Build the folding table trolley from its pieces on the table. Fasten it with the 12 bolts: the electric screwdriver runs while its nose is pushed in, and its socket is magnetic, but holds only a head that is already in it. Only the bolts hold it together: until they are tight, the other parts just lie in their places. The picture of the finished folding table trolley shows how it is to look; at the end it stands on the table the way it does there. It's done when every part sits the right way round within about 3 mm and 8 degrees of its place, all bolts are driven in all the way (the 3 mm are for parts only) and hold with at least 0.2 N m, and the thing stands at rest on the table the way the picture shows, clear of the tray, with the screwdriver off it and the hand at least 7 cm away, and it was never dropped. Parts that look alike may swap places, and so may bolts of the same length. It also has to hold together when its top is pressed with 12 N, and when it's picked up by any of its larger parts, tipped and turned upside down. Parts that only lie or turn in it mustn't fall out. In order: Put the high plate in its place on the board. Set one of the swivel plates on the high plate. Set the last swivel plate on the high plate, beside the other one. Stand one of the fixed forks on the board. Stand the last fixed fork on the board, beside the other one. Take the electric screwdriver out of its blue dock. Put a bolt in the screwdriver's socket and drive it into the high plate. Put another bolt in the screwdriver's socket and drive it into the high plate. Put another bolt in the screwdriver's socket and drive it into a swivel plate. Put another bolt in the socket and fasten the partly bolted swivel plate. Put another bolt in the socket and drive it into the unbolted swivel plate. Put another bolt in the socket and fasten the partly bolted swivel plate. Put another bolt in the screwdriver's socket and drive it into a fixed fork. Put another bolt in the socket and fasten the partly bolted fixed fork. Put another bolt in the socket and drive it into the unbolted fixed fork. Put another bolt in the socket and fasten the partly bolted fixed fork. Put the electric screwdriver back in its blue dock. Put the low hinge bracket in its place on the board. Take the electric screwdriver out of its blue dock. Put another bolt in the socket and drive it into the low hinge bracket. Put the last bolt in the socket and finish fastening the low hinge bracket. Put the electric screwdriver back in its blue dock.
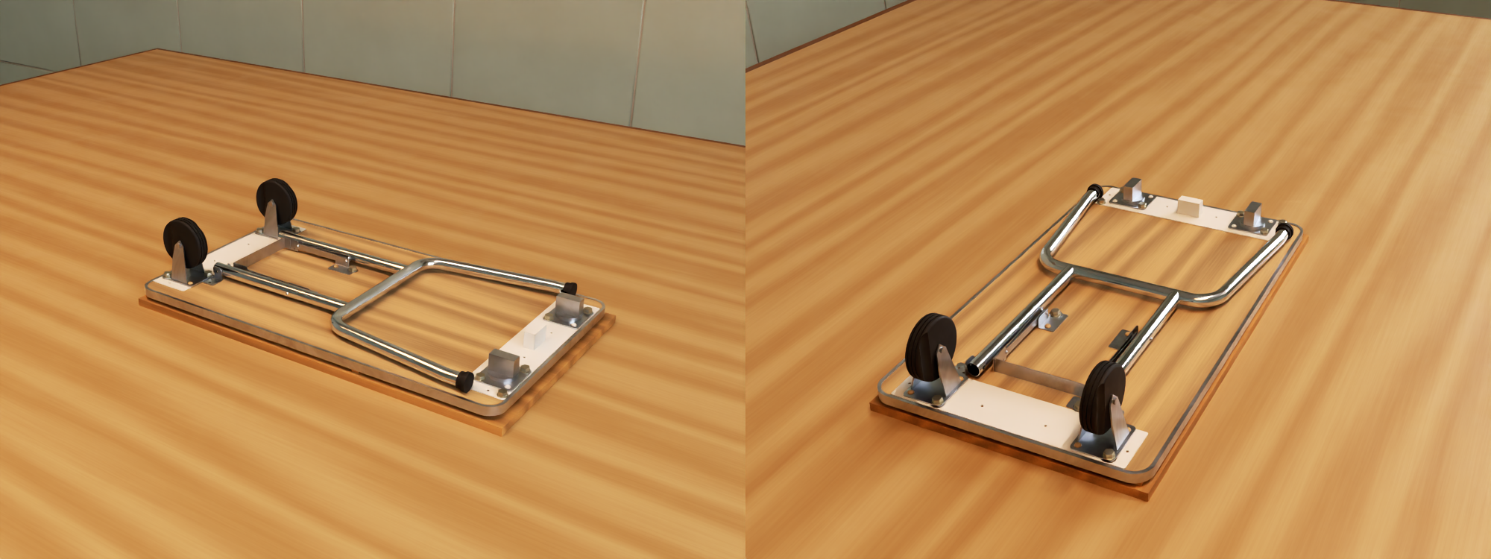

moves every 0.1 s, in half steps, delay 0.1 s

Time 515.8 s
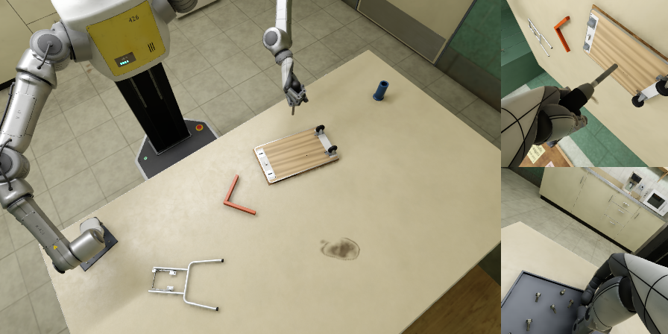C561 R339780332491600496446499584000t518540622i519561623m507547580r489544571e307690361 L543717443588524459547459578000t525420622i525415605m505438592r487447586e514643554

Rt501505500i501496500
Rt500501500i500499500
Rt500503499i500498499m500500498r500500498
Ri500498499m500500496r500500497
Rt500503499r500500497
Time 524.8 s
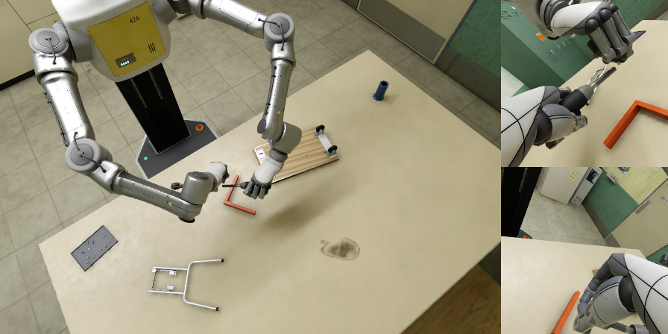C561 R457748371506600497526501597000t519545622i520557623m507547574r489545566e369690367 L494755365494597476562523575000t525420622i525415605m505440591r487450584e513676475

Rt499503499
Rt499503499
Rt499502499
Rt499502499
Rt499502499
Rt499502499
Rt499502499
Rt499502499
Rt499502499
Rt499502499
Rt499502499
Rt499502499
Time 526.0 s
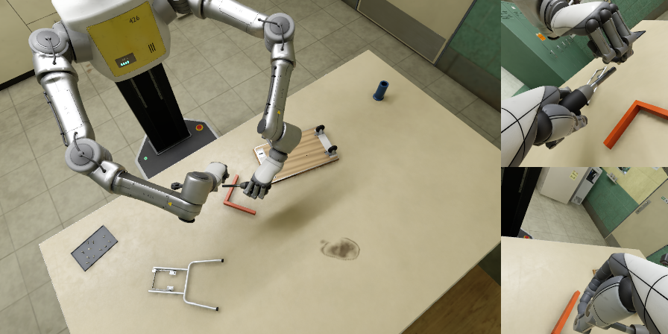C561 R456748371506600497526501597000t519545622i520557623m507547574r489545566e369691367 L494755365494597476562523575000t525420622i525415605m505440591r487450584e513676475

Rt499502499
Rt499502499
Rt499503499
Rt499503499
Rt499502499
Rt499502499
Rt499502499
Rt499502499
Rt499502499
Rt499502499
Rt499502499
Rt499502499
Rt499502499
Rt499502499
Rt499502499
Rt499502499
Rt499503499
Rt499503499
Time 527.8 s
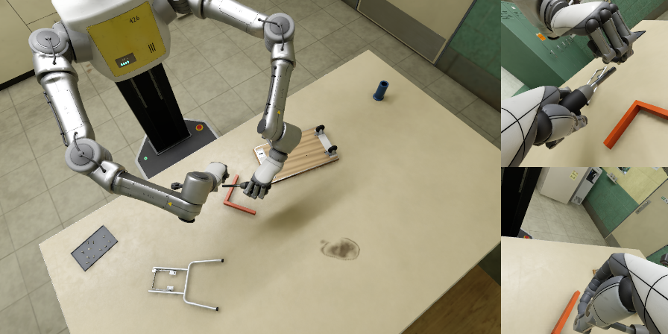C561 R456748371506600497526501597000t519545622i520557623m507547574r489545566e369691367 L494755365494597476562523575000t525420622i525415605m505440591r487450584e513676475

Rt499502499
Rt499502499
Rt499502499
Rt499502499
Rt499502499
Rt499502499
Rt499502499
Rt499502499
Rt499502499
Rt499502499
Rt499502499
Rt499502499
Rt499502499
Rt499503499
Rt499503499
